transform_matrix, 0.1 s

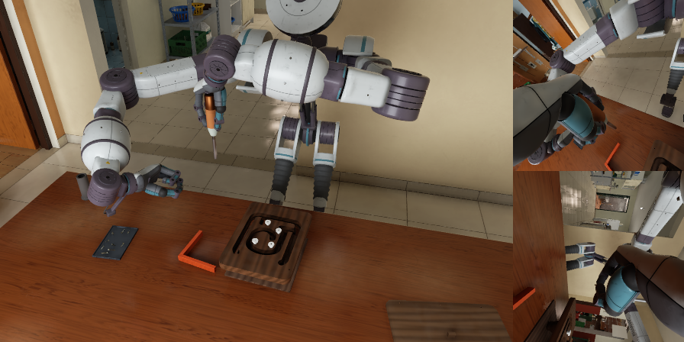R 586 -283 189, -28 85 -44, -96 -25 13, 0, tips 24 51 133, 28 66 135, 9 55 83. L 522 -188 405, 3 3 -100, 59 81 5, 25, tips 21 -37 153, 33 -82 154, 9 -83 154. Base. Camera 1540 242 971, -79 -23 -56, -27 96 -2
right matrix: -0.004 -0.959 -0.285 0.586 -0.460 -0.251 0.852 -0.283 -0.888 0.135 -0.440 0.189; gripper: 0.000; thumb: 0.024 0.051 0.133; index: 0.028 0.066 0.135; middle: 0.009 0.055 0.083
left matrix: -0.810 0.586 0.032 0.522 0.587 0.809 0.034 -0.188 -0.006 0.046 -0.999 0.405; gripper: 0.025; thumb: 0.021 -0.037 0.153; index: 0.033 -0.082 0.154; middle: 0.009 -0.083 0.154
base: 0.000 0.000 0.000

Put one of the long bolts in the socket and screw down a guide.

right matrix: -0.045 -0.947 -0.317 0.559 -0.249 -0.296 0.922 -0.247 -0.968 0.121 -0.222 0.215; thumb: 0.024 0.052 0.131; index: 0.028 0.065 0.135; middle: 0.009 0.055 0.082
left matrix: -0.810 0.586 0.032 0.522 0.587 0.809 0.034 -0.188 -0.006 0.046 -0.999 0.406; gripper: 0.010; thumb: 0.025 -0.063 0.144; index: 0.031 -0.069 0.151; middle: 0.008 -0.070 0.150
base: 0.000 0.000 -0.001
